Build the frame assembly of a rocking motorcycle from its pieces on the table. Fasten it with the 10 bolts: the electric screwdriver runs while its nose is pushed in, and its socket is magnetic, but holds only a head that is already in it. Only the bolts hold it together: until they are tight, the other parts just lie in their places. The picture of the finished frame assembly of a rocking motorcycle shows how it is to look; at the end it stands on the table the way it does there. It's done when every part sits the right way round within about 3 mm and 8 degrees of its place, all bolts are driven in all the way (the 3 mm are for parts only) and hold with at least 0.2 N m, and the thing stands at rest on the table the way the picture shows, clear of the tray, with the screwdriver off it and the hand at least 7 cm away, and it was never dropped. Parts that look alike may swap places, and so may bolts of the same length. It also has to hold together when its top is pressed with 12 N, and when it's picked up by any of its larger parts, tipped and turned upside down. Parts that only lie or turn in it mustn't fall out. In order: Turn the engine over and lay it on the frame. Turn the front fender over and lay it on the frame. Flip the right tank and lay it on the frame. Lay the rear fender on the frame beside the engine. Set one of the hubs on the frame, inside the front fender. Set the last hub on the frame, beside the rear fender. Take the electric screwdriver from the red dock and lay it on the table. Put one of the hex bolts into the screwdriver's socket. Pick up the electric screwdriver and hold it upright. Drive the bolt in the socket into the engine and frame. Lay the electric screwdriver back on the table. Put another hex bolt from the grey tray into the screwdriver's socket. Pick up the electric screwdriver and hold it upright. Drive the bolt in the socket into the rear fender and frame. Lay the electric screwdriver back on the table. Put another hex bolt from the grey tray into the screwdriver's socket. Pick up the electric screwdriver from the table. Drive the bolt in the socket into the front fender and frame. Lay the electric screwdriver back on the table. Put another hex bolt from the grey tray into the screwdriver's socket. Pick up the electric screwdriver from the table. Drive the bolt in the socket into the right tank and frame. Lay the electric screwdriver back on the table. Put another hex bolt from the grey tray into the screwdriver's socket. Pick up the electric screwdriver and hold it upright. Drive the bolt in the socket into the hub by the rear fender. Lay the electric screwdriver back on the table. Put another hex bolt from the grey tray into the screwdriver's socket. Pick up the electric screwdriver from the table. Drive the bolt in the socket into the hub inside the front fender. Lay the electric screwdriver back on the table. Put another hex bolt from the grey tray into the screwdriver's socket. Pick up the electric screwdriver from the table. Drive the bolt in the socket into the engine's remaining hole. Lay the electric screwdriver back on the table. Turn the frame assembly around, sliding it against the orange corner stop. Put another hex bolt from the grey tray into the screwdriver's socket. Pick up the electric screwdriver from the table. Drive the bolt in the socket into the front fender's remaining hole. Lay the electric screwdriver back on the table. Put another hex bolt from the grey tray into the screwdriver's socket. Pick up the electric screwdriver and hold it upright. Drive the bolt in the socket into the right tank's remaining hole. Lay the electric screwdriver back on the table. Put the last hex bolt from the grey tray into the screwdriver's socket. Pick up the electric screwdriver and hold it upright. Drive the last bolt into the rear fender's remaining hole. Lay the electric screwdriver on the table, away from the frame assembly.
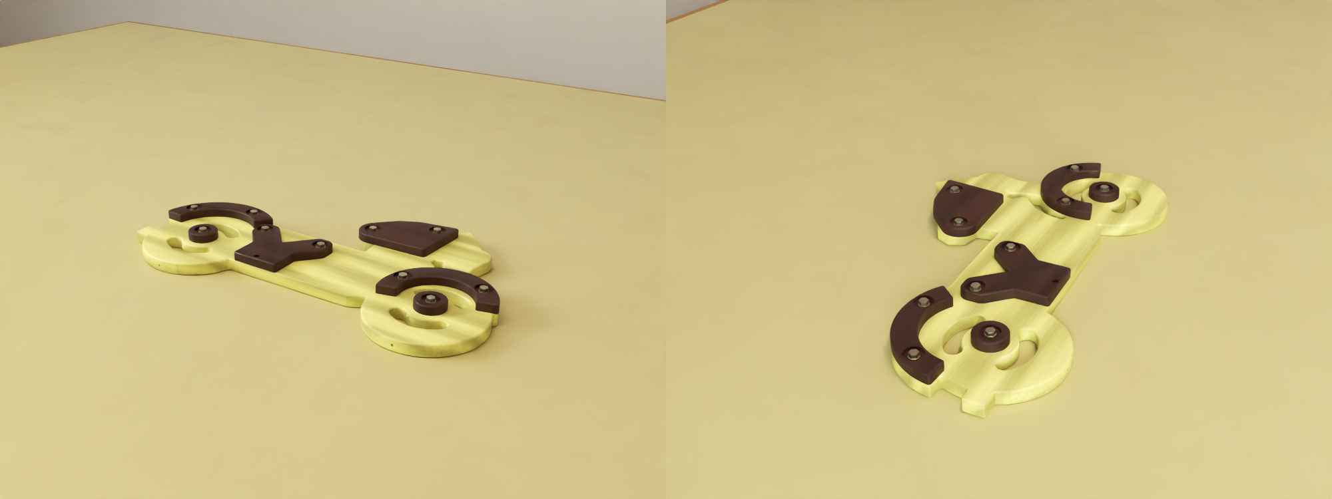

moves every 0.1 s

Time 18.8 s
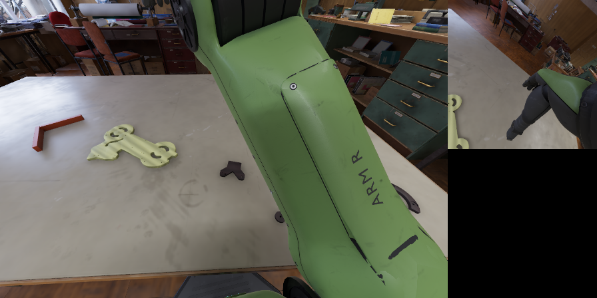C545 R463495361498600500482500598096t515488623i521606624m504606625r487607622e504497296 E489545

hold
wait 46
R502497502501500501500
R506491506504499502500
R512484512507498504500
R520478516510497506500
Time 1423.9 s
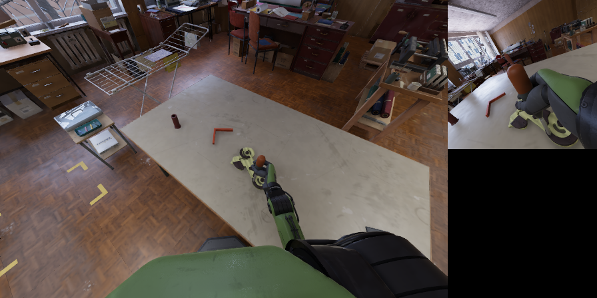C554 R538649336437548561567493574001t515545622i523562623m506560623r490545558e563628217 E495554

R500503500
R500504500t497519491
R499503500
R499503499
R500505499
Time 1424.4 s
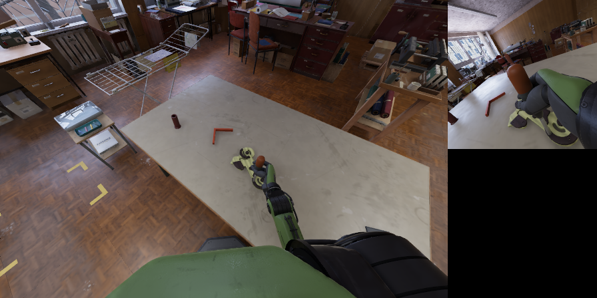C554 R537650336437548561566492574001t515545622i523562623m506560623r490545557e563628217 E495554

hold
R500505500
R500505500
hold
R501505499
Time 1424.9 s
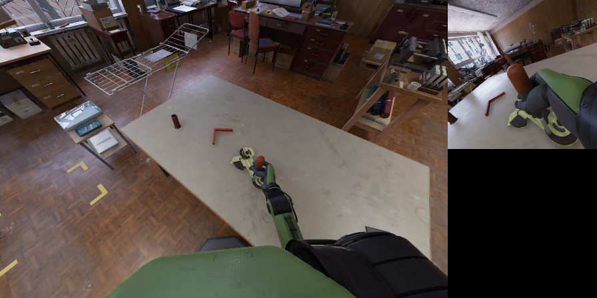C554 R537651337437549561566492574001t516545622i523562623m506560623r490545557e562628217 E495554

hold
R500506499
hold
hold
R501505499
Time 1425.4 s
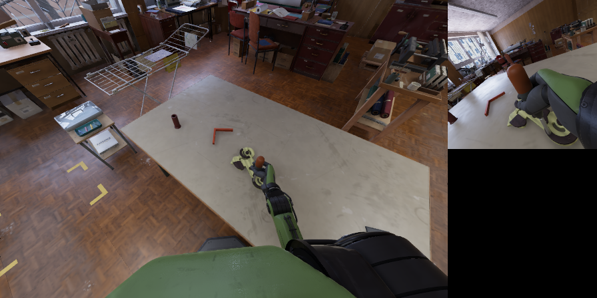C554 R537651337437549561566492574001t516545622i523562623m506560623r490545557e562628218 E495554

R501506499
Rm500493497
R500506499
hold
Rt496520490i500496499
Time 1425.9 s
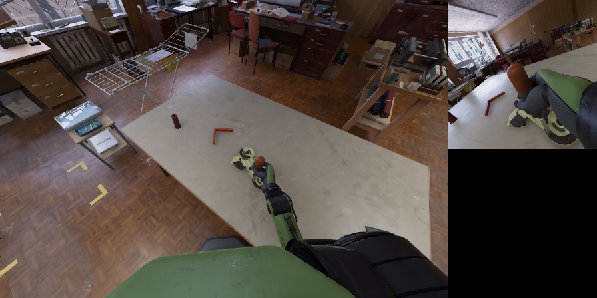C554 R537651337438549561566492574001t516545622i523562623m507560623r490545557e562628218 E495554

R501506500
hold
R501506499
hold
R500507499
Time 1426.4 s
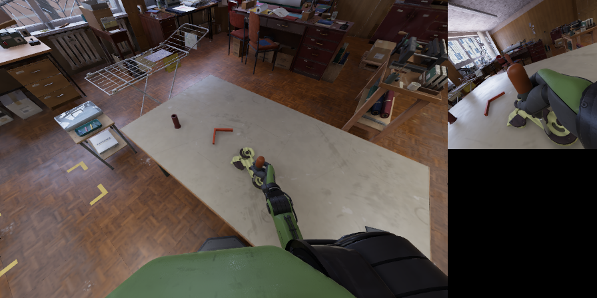C554 R538652337438549561566492574001t516545622i524562623m507560623r490545557e562628218 E495554

Ri500497500
R500506499
hold
Ri499495499
R501506499
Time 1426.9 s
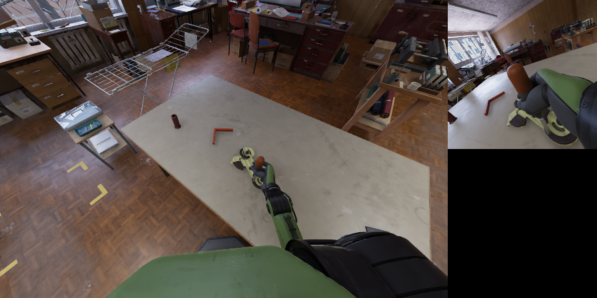C554 R537652337438549561566492574001t516545622i524563624m507560623r490545557e562628218 E495554

hold
hold
hold
R500507499
hold
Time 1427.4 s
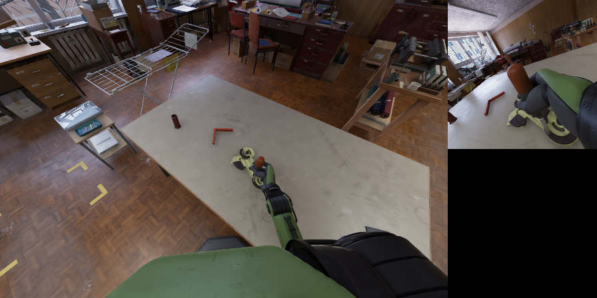C554 R537652337437549561566492574001t516545622i524563624m507560623r490545557e562628218 E495554

hold
R501506500
hold
hold
R500506499
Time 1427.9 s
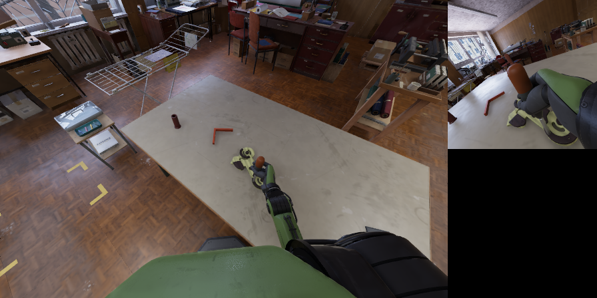C554 R538652337438549561566492574001t516545622i523563624m507560623r490545557e562628218 E495554

hold
Rt496519491
hold
R500507499
hold
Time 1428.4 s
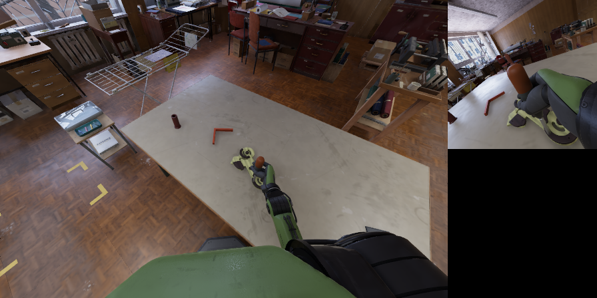C554 R537652337438549561566492574002t516545622i523563624m507560623r490545557e562628218 E495554

R501506499
hold
hold
R500506500t497519491
Ri499494498
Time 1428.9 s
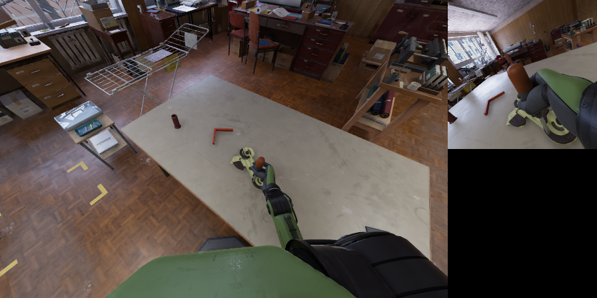C554 R538652337437548561566492574002t515545622i524563624m507560624r490545557e562628217 E495554

R500507501
R500507500
Ri500495499r500499499
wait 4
Ri499496499
hold
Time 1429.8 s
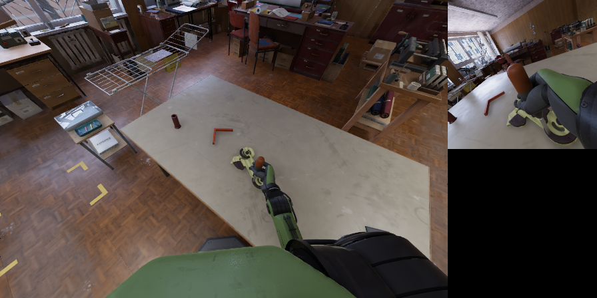C554 R537652337438549561566492574001t516545622i524563623m507560624r490545557e562628218 E495554

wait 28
Rt497519491
hold
hold
hold
hold
hold
R501506499t496519491
R502503498500500502500
R501502499
R500503502498501501500
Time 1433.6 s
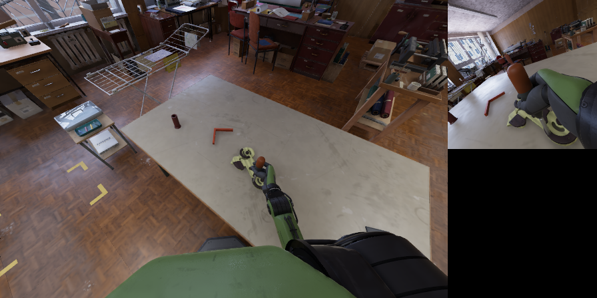C554 R538652336437548561566492574001t516545622i524562623m507560624r490545557e563628217 E495554

R498504505495501499500
R498504506494501498500
R497504507494501498500
R497504507494501499500
R497504508494501498500
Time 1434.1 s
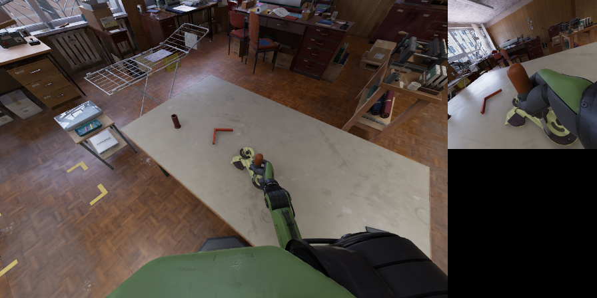C554 R537652340440555558567496574001t516545622i524562623m507560624r490545557e560630222 E495554

R497505507493501498500
R497505507493501498500
R497505507494500498500
R497505507494500498500
R497506507493500498500m499493496
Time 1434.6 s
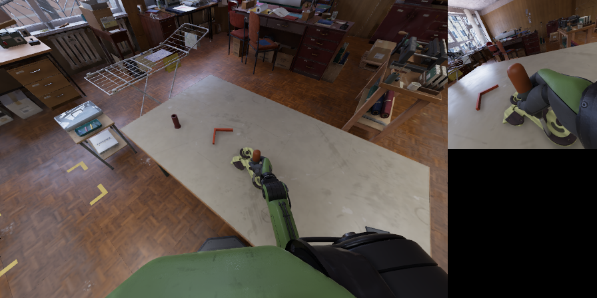C554 R536653343443564552568501573001t516545622i524563623m507560624r490545557e557631228 E495554

R497506507493500498500
R497506507494500498500
R497506507494499498500
R497506506493499498500r500499499
R497506506493499498500
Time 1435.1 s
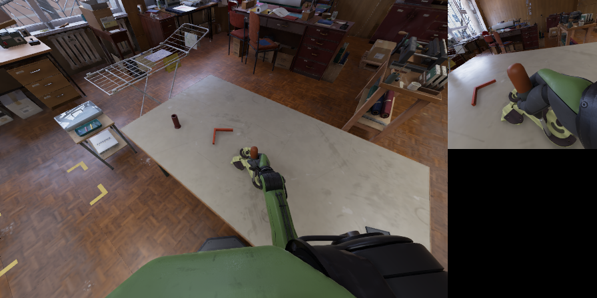C554 R534654347445571544567507574001t516545622i524563623m506560623r490545557e553633236 E495554

R497506506494499499500
R497506505494499499500
R498505504495499499500m499493497
R498501503496500499500
R498495501
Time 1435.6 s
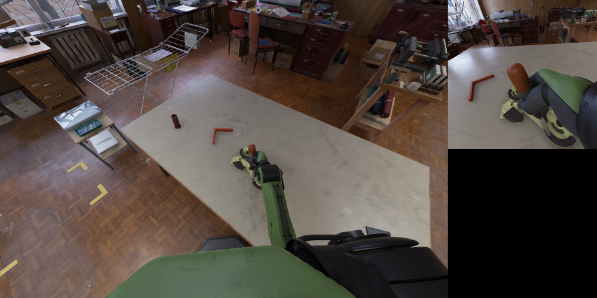C554 R533655350447576536567512574001t516545622i524563623m506560624r490545557e551633242 E495554

R498489502
R498483505501500500500
R498485505
R499492503
hold
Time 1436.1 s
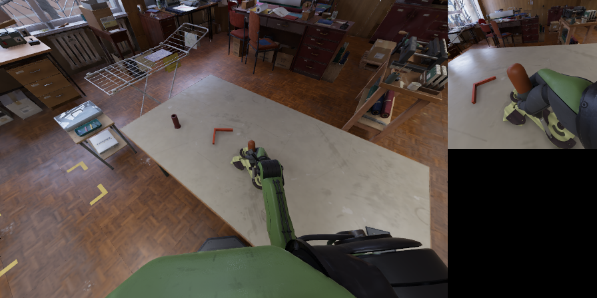C554 R532650351446576536567512574001t516545622i524563623m506560624r490545557e550633245 E495554

hold
R500499499
hold
hold
hold
hold
hold
hold
Rt495519491
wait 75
Ri500496499
hold
hold
hold
hold
hold
hold
hold
hold
hold
Rm500492496
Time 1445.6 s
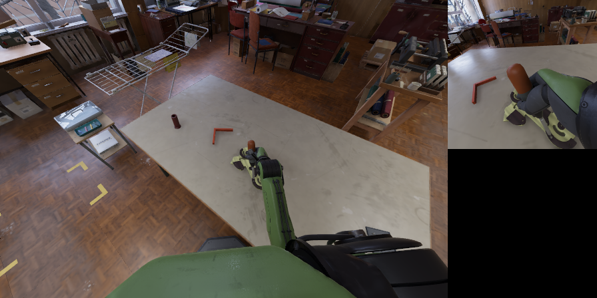C554 R532650351446576536566512574002t516545622i524563623m506560624r490545557e550633245 E495554

R500490500
R500479500501500499500
R501467500506500500500
R501461500511499500500
R500462501513499500500
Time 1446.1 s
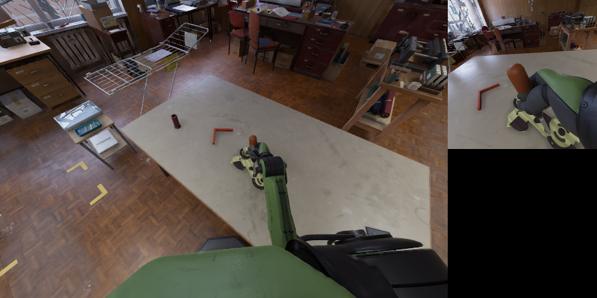C554 R532641351446574540566508574001t515545622i524562623m507560624r490545557e551633246 E495554

R500466501513499500500
R500479501508499500500
hold
R500498500
hold
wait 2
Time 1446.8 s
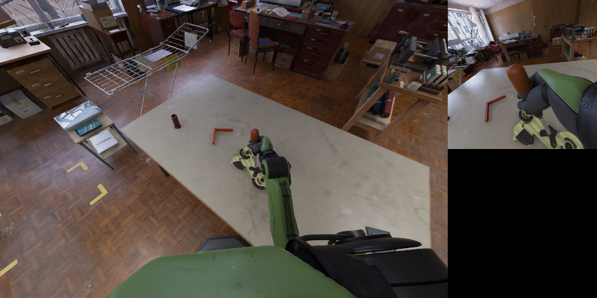C554 R532629352445568550565497576001t515545622i524562623m507560624r490545557e552633245 E495554

hold
R502499499 B500500493
R508499498500502500500t496519490 B500500481
R517499495500503500500 B500500469
R520499494500504500500 B500500470
R510499497500502500500t496519491 B500500484
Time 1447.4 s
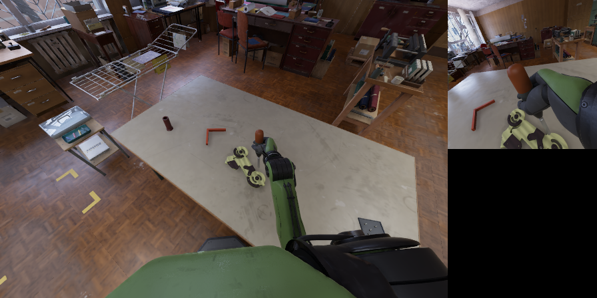C554 R537630351447567552568497573001t516546622i524562623m507560624r490545557e558632243 E495554

R492498502500498499500
R481499505500496499500
R483499505500497499500
R491499502500498500500
hold
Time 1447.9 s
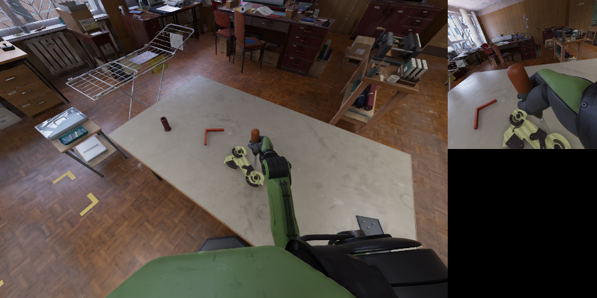C554 R532629352446568550565497576001t516545622i524562623m507560624r490545557e553633245 E495554

hold
hold
hold
Rt497519491
hold
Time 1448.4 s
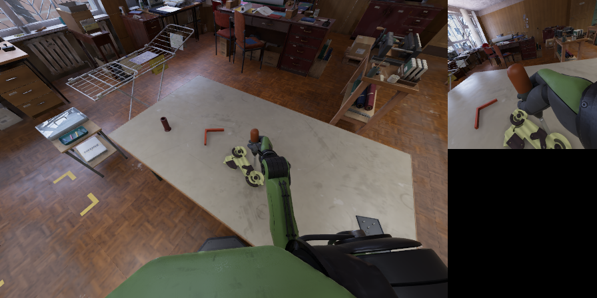C554 R532629352445567550565497576001t516545622i524562623m507560624r490545557e552633245 E495554

hold
Rm499492496
R500501500t497520491
R500506500e500507500
R500515499t497519491e500517500
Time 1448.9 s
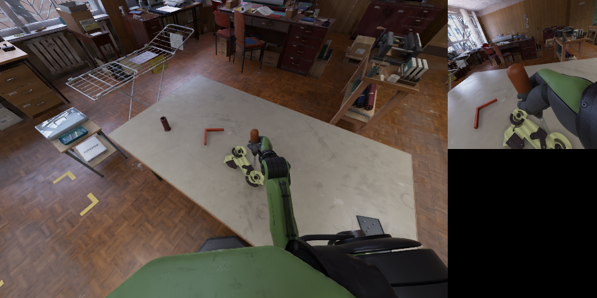C554 R532630353445567550565497576001t516545622i524562623m507560624r490545557e552633245 E495554

R500522499e500525501
R500526500e500529501
R500527500e500530501
R500526499e501531501
R501522499e501529502
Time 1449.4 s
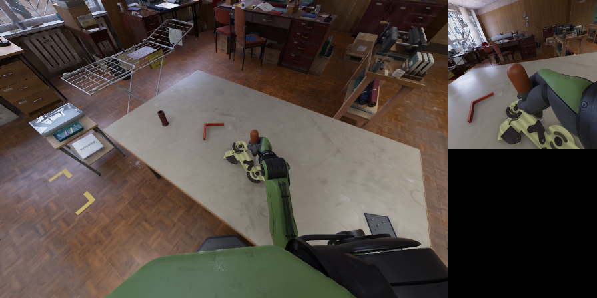C554 R532631352445567549565497576001t516545622i524562623m507560624r490545557e552632244 E495554

R501514499e501523503
R501505500
R500500500
hold
hold
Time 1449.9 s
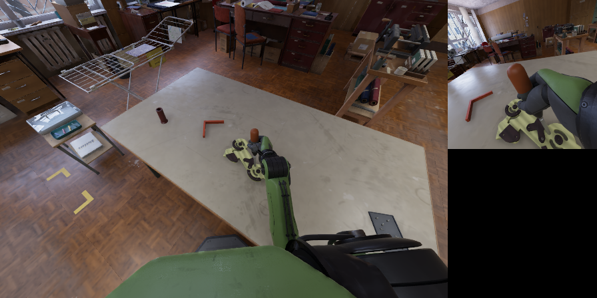C554 R532629353445567550565497576001t516545622i524562623m507560624r490545557e552633245 E495554

hold
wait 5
R504497501500500499500
R512491506501501496500
R523488510500502493500
R534491513498503491500
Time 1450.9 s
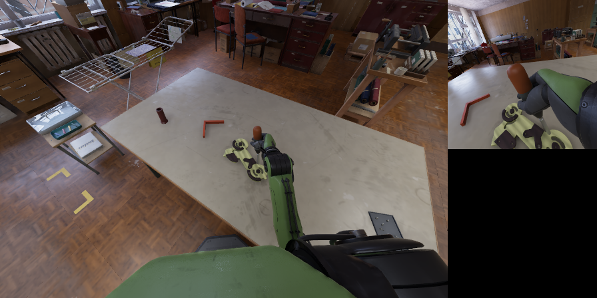C554 R537627355449570551566494575001t516545622i524562623m507560624r490545557e557632248 E495554

R543497512495505489500
R548502509493506488500
R550506505491508488500
R551509502489509489500t498520490
R550509501488510490500
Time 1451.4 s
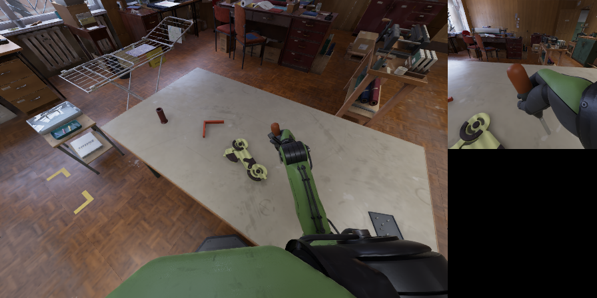C554 R561630359470584545573490568001t516545622i524562623m506560624r490545557e575626257 E495554

R549510499487511491500
R547511496487511492500
R545511494487512493500
R543511492487512494500t498519491
R541511491487513495500
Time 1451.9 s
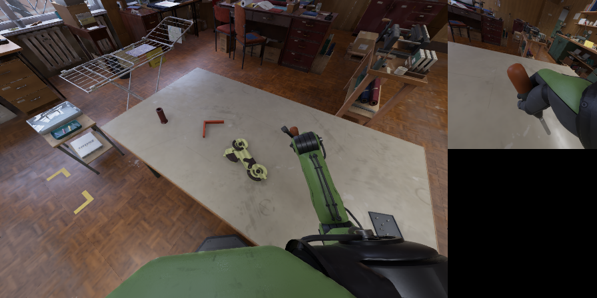C554 R585636357489595528584494554001t516546622i524563623m507560624r490545557e586619263 E495554

R539511490488513496500
R538511490488514497500
R536511490488514498500
R535510490488514498500
R534510488488514499500
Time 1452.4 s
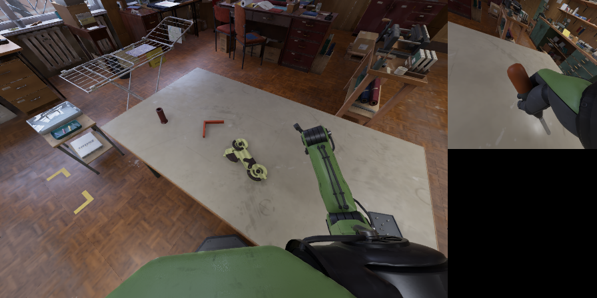C554 R604643352497600508595500532001t516546622i524563623m506560624r490545557e591614268 E495554

R534510487488515499500
R534509486489515499500
R534508484489515499500
R535508482489515499500
R537507480490515499500
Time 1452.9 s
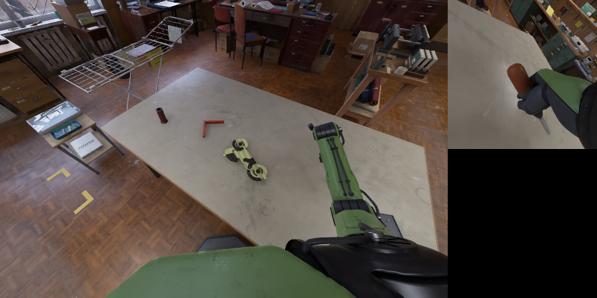C554 R620649346497599490600504508001t516546622i524563623m507560624r490545557e594609275 E495554

R539508478491515499500
R541508475491516498500
R542508472492516498500
R540509470493515498500
R537512470495512497500
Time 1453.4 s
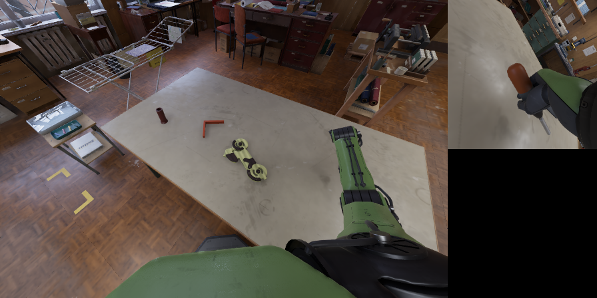C554 R643655332493597475597501477001t516546622i524563623m507560624r490545557e598602279 E495554

R529518473497508497500
R520522479499504498500
R509520489500502500500
R502514497501500500500
R499506500
